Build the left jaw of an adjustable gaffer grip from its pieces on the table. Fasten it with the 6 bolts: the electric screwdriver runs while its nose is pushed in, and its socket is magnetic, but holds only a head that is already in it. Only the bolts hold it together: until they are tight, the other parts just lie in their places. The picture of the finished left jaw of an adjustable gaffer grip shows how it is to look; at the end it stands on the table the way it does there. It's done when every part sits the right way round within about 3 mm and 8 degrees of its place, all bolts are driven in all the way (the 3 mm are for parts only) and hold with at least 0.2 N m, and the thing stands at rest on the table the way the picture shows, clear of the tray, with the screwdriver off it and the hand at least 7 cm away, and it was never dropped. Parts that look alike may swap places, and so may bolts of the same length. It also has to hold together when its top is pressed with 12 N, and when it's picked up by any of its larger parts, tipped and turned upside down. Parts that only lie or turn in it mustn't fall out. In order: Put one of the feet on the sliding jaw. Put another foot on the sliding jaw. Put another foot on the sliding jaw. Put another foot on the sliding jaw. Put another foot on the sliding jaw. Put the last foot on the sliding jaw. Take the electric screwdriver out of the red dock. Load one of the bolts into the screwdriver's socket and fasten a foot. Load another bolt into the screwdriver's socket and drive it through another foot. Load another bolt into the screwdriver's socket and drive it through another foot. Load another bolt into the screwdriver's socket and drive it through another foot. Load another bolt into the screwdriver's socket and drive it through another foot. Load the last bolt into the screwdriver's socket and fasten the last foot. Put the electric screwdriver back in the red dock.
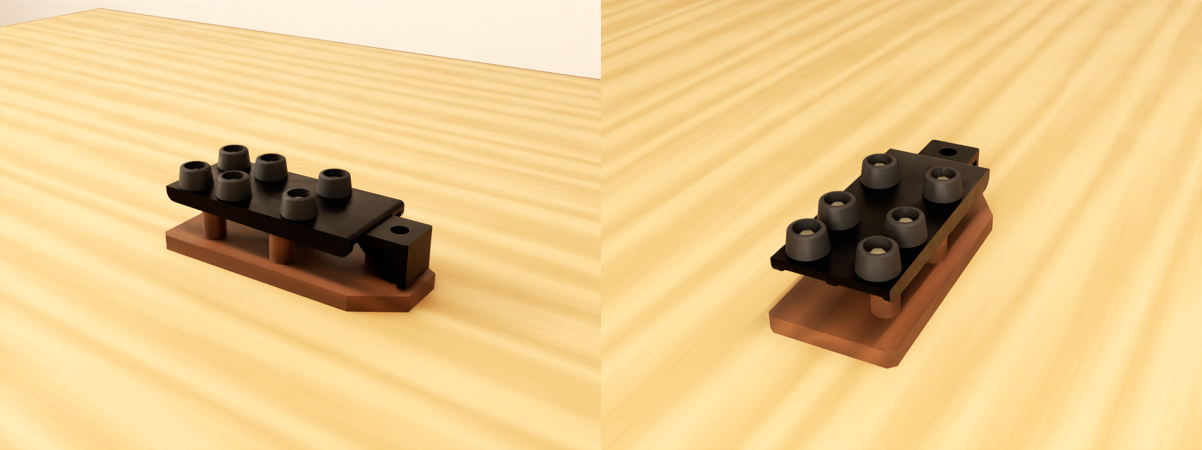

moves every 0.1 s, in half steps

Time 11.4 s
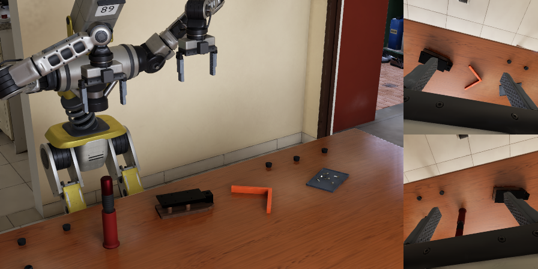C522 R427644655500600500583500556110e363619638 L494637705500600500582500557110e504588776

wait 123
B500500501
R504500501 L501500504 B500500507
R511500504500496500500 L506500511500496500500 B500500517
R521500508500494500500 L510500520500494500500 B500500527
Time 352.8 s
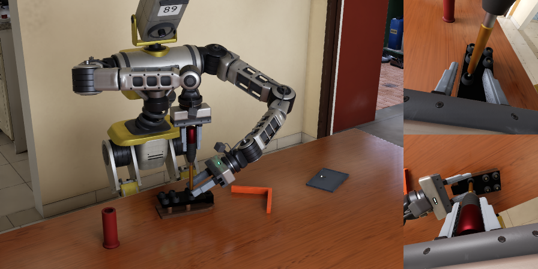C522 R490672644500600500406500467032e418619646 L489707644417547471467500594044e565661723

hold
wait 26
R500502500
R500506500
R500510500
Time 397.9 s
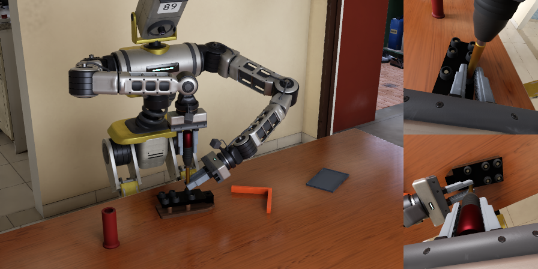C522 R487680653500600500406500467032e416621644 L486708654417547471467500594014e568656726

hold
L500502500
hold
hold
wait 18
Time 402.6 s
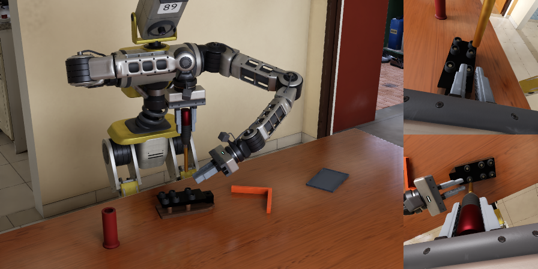C522 R485661652500600500406500466032e414613646 L494703656417547471467500594014e572652730

R456474453500478500500 L552474524500500498500
R441488436500472500500 L559476534503502482500
R434496428500470500500 L569478546505506464500
R431498426500470500500e441510501 L577478556507508454500
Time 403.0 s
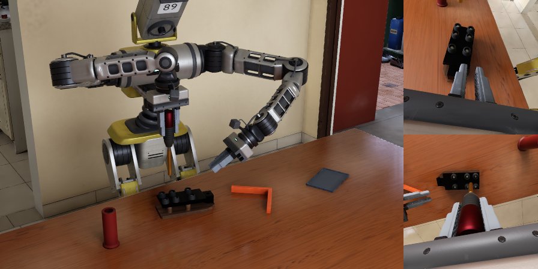C522 R473658638500600501415501447032e403615646 L507698665426562474470504595014e577642739

R429498425500468500500 L582478563509506451500
R429496425498468502500 L587478566512508449500e509420549
R429496423498468502500 L589478566512510447500
R428496421500468500500 L591476566513510445500
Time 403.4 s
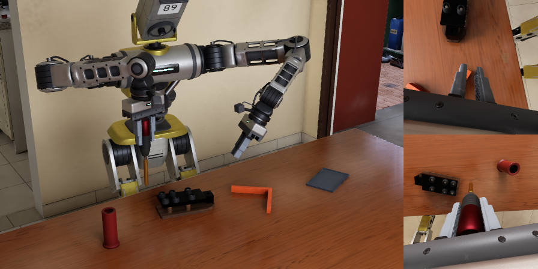C522 R457658621500600500430500429032e392618647 L526692678453586483477507597014e580625750

R425496422500466500500 L589474566515512446500
R429498425500468500500 L586472563516512450500
R434500428500472500500 L582470561515510454500
R445500438498476500500 L573474553512508461500
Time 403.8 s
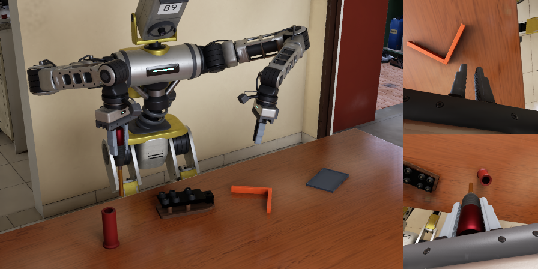C522 R442658605500600501447501415032e386620647 L544686692485599494486504599014e580618759

R455498449498480502500 L559480544510508467500
R470498464498486502500 L543486531508506477500
R480500476500490500500 L529488518507504485500
R490500488500494500500 L515494509504502491500
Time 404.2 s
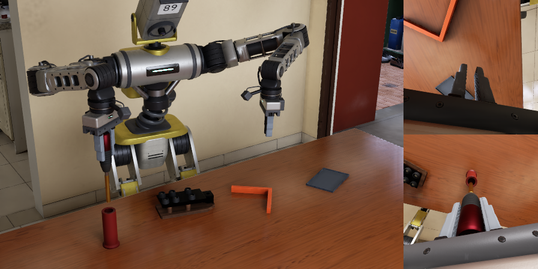C522 R435658598500600500456500410032e386621647 L552683697499600499490501600014e580617764

hold
L500500502
hold
L500500500
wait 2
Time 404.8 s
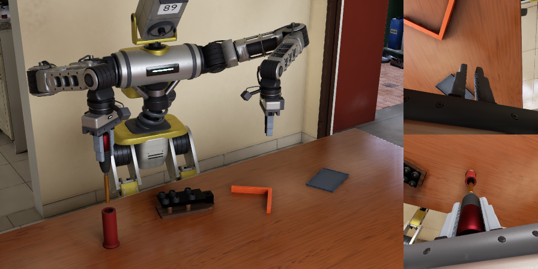C522 R436658598500600500456500410032e386621647 L552683698500600500491500600014e580617764

hold
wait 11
R500508500e496496501
R500522500
R500536500
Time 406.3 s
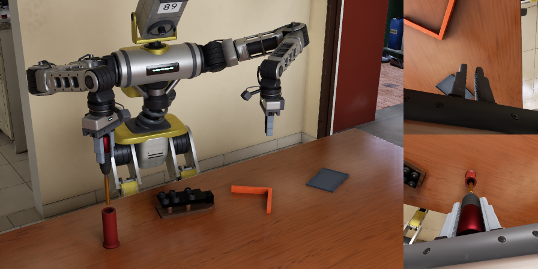C522 R436660598500600500456500410032e385621647 L552683698500600500491501600014e580616764

R500544502
R500552502
R500562502
R500566502
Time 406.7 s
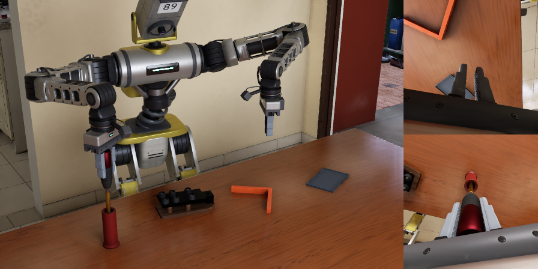C522 R436672598500600500456500410032e383626647 L552683698500600500491500600014e580616764

R502564500
R502552500
R500538500
R500528498
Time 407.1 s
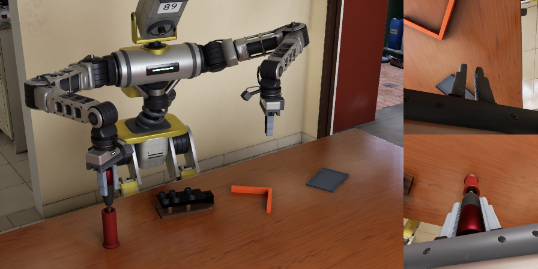C522 R436684598500600500456500410032e383631647 L552683698500600500491500600014e580616764

R500526498
R500524498
R500520500
R500512502
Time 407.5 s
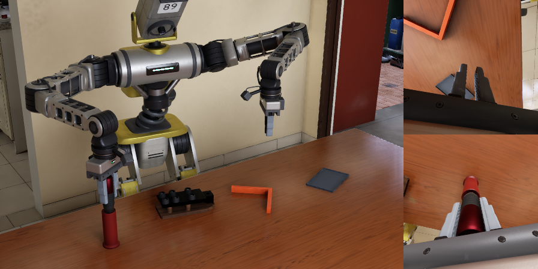C522 R436690598500600500456500410032e383633647 L552683698500600500491501600014e580616764

hold
hold
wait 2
R502500498500500498538
hold
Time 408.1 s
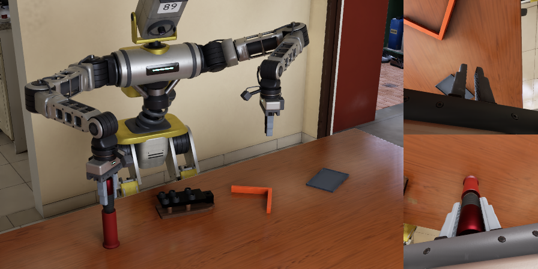C522 R436690598500600500456500410043e383633647 L552683698500600500491501600014e580616764

R500502500500500500500
hold
hold
R500492500
